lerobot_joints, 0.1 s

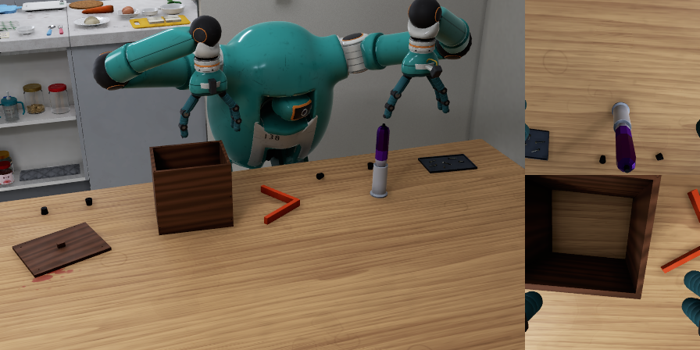R joints 111 87 -47 110 -68 113 141, 439 -286 1021, 0 0 -100, -9 100 0, 111, tips 0 -64 146, 12 63 147, -12 63 147. L joints 125 64 -59 84 -77 115 -37, 541 205 1050, 0 0 -100, 0 -100 0, 126, tips 0 75 145, 12 -74 147, -12 -74 147. Torso joints 357. Base. Camera 1937 -558 1650, -86 23 -45, 26 96 -1
{"right_j1.pos": 110.6, "right_j2.pos": 86.6, "right_j3.pos": -46.7, "right_j4.pos": 110.4, "right_j5.pos": -68.2, "right_j6.pos": 112.6, "right_j7.pos": 141.3, "right_grip.pos": 88, "right_thumb_x.pos": 0.0, "right_thumb_y.pos": -64.4, "right_thumb_z.pos": 146.1, "right_index_x.pos": 11.5, "right_index_y.pos": 63.2, "right_index_z.pos": 147.2, "right_middle_x.pos": -11.5, "right_middle_y.pos": 63.2, "right_middle_z.pos": 147.2, "left_j1.pos": 125.1, "left_j2.pos": 64.5, "left_j3.pos": -59.1, "left_j4.pos": 83.8, "left_j5.pos": -76.9, "left_j6.pos": 114.9, "left_j7.pos": -37.4, "left_grip.pos": 100, "left_thumb_x.pos": 0.0, "left_thumb_y.pos": 75.1, "left_thumb_z.pos": 145.4, "left_index_x.pos": 11.5, "left_index_y.pos": -74.1, "left_index_z.pos": 146.5, "left_middle_x.pos": -11.5, "left_middle_y.pos": -74.1, "left_middle_z.pos": 146.5, "t1.pos": 357.2, "forward.pos": 0.0, "left.pos": 0.0, "turn_left.pos": 0.0}

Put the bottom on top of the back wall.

{"right_j1.pos": 112.2, "right_j2.pos": 93.2, "right_j3.pos": -51.6, "right_j4.pos": 107.4, "right_j5.pos": -68.6, "right_j6.pos": 111.1, "right_j7.pos": 124.6, "right_grip.pos": 68, "right_thumb_x.pos": 0.0, "right_thumb_y.pos": -45.4, "right_thumb_z.pos": 148.1, "right_index_x.pos": 11.5, "right_index_y.pos": 49.2, "right_index_z.pos": 149.2, "right_middle_x.pos": -11.5, "right_middle_y.pos": 49.2, "right_middle_z.pos": 149.2, "left_j1.pos": 125.5, "left_j2.pos": 64.4, "left_j3.pos": -59.0, "left_j4.pos": 83.5, "left_j5.pos": -77.0, "left_j6.pos": 115.2, "left_j7.pos": -37.4, "left_grip.pos": 100, "left_thumb_x.pos": 0.0, "left_thumb_y.pos": 75.1, "left_thumb_z.pos": 145.4, "left_index_x.pos": 11.5, "left_index_y.pos": -74.1, "left_index_z.pos": 146.5, "left_middle_x.pos": -11.5, "left_middle_y.pos": -74.1, "left_middle_z.pos": 146.5, "t1.pos": 354.5, "forward.pos": 0.0, "left.pos": 0.0, "turn_left.pos": 0.0}
